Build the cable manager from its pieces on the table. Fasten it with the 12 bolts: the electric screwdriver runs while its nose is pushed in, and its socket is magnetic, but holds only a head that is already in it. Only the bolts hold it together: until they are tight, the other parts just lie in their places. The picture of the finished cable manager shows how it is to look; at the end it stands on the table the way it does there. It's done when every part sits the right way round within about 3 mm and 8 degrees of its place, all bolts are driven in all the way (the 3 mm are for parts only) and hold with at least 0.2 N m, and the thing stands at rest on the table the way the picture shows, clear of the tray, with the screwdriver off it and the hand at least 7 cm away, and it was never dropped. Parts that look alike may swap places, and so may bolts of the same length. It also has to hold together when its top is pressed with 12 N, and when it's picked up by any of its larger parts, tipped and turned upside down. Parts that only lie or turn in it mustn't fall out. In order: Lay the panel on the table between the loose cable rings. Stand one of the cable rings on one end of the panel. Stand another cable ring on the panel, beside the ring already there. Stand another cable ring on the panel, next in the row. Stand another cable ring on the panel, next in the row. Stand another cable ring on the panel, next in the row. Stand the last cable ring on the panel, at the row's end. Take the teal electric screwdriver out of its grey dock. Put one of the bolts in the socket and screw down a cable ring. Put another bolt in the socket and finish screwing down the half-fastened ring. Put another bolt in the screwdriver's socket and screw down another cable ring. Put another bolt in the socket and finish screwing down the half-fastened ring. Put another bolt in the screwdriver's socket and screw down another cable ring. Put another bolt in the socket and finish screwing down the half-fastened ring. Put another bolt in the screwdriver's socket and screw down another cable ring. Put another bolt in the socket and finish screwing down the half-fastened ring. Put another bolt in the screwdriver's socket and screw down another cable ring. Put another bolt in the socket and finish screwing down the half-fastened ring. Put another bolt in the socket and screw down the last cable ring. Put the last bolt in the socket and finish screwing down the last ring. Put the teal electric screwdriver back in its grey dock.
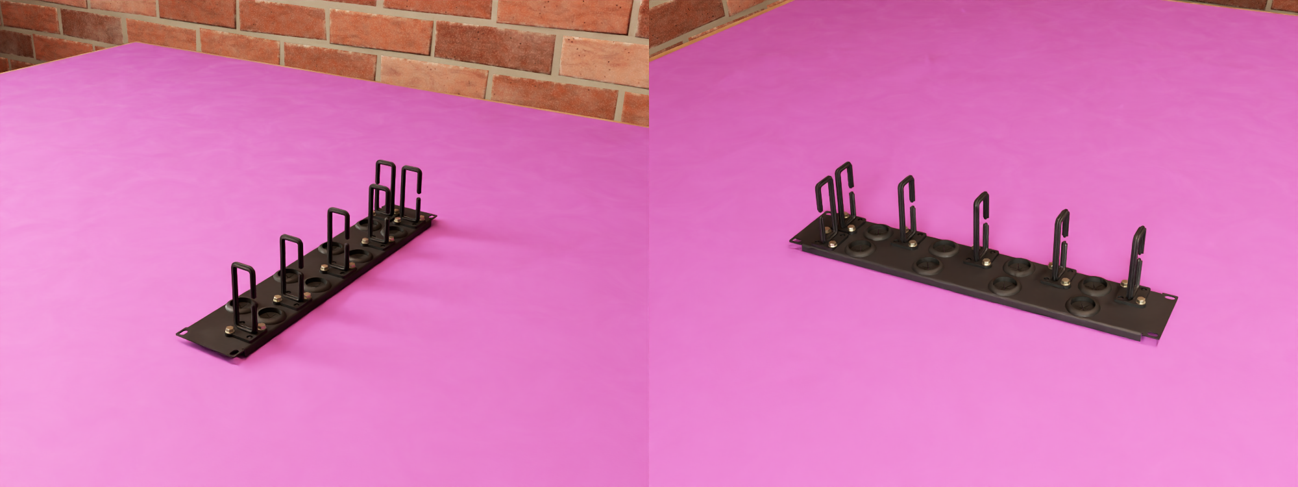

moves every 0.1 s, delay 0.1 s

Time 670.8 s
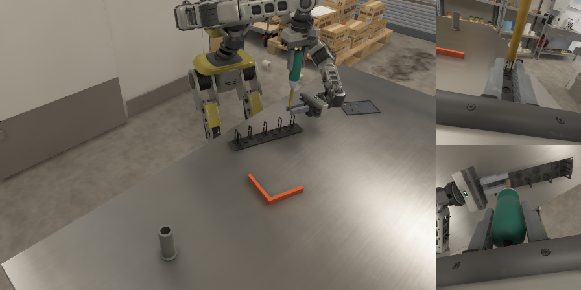C538 R569632522500600500409500460036e500593539 L569674521410498456456500590015e621667617

hold
L500500501500500500507
R500496501
R500493501 L501499501
R499491503 L503499502
